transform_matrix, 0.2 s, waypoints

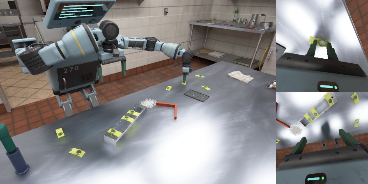R 496 39 279, 0 0 -100, 0 -100 0, 110. L 390 734 19, 0 0 -100, -62 78 0, 33. Base. Camera 1145 -293 601, -70 52 -49, 60 80 0
right matrix: 1.000 0.002 0.000 0.496 0.002 -1.000 0.001 0.039 0.000 -0.001 -1.000 0.279; gripper: 0.110
left matrix: -0.782 -0.623 0.001 0.390 -0.623 0.782 -0.001 0.734 0.000 -0.002 -1.000 0.019; gripper: 0.033
base: 0.000 0.000 0.000

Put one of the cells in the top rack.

left matrix: -0.783 -0.622 0.000 0.390 -0.622 0.783 -0.001 0.734 0.000 -0.001 -1.000 0.015
